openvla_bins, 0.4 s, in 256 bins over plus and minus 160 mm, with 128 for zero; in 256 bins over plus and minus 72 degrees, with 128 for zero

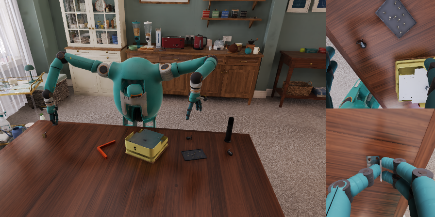R -849 105 1687, 0 89 45, -12 -45 89, 0, tips 0 -7 146, 12 8 146, -12 7 147. L 194 29 1371, -1 89 46, -59 36 -72, 126, tips 0 75 145, 12 -74 147, -12 -74 147. Base. Camera 922, 1 -89 -46

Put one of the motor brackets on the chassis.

128 113 119 128 128 128 0 128 128 128 128 128 128 128 128 128 128 128 128 128 128 128 255 128 128 128 128 128 128 128 128 128 128 128 128
